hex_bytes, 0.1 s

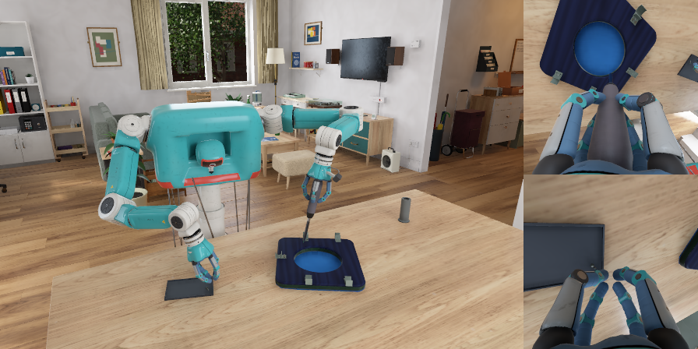R -167 652 956, 33 94 -4, 78 -30 -55, 13, tips 0 -13 123, 13 0 123, 0 13 123, -14 0 123. L 171 472 1140, -20 98 -4, -29 -9 -95, 22, tips 0 17 122, 18 0 122, 0 -18 122, -17 0 122. Base. Camera 703, -1 32 95, 100 2 0

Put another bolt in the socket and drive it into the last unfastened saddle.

7CD7E880484F781650E4C8008008008008008008008008008008008008987307CF83C8627FBF2580080080080080080080080080080080080D800800800
